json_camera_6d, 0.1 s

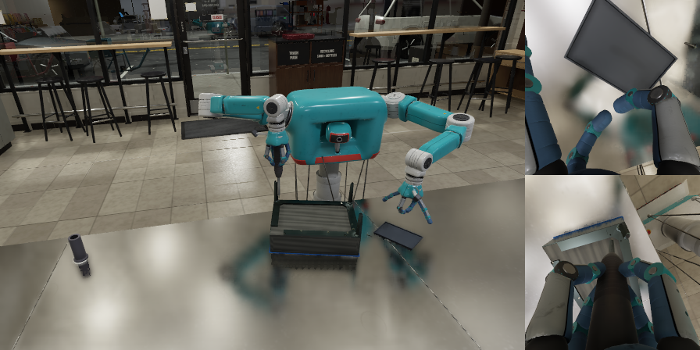R 58 -48 1265, 5 89 45, 92 -22 33, 25, tips 0 -19 122, 18 0 122, 0 20 122, -19 0 122. L 536 142 1278, -5 92 40, -82 19 -54, 8, tips 0 11 111, 96 0 108, 0 -11 111, -96 0 109. Base. Camera 793, -3 -89 -45
{"right": {"position": [0.058, -0.048, 1.265], "rotation": [-0.395, -0.393, 0.830, 0.917, -0.223, 0.331], "gripper": 0.025, "thumb": [0.000, -0.019, 0.122], "index": [0.018, 0.000, 0.122], "middle": [0.000, 0.020, 0.122], "ring": [-0.019, 0.000, 0.122]}, "left": {"position": [0.536, 0.142, 1.278], "rotation": [0.568, 0.357, -0.742, -0.822, 0.187, -0.539], "gripper": 0.008, "thumb": [0.000, 0.011, 0.111], "index": [0.096, 0.000, 0.108], "middle": [0.000, -0.011, 0.111], "ring": [-0.096, 0.000, 0.109]}, "base": [0.000, 0.000, 0.000]}

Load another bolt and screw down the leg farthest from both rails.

{"right": {"position": [0.059, -0.033, 1.272], "rotation": [-0.394, -0.392, 0.831, 0.917, -0.224, 0.330], "gripper": 0.010, "thumb": [0.000, 0.006, 0.107], "index": [-0.016, -0.003, 0.096], "middle": [0.000, -0.015, 0.096], "ring": [0.016, -0.003, 0.096]}, "left": {"position": [0.539, 0.147, 1.280], "rotation": [0.683, 0.314, -0.659, -0.730, 0.310, -0.609], "gripper": 0.007, "thumb": [0.000, 0.010, 0.112], "index": [0.096, 0.000, 0.108], "middle": [0.000, -0.011, 0.111], "ring": [-0.096, 0.000, 0.108]}, "base": [0.000, 0.000, 0.000]}
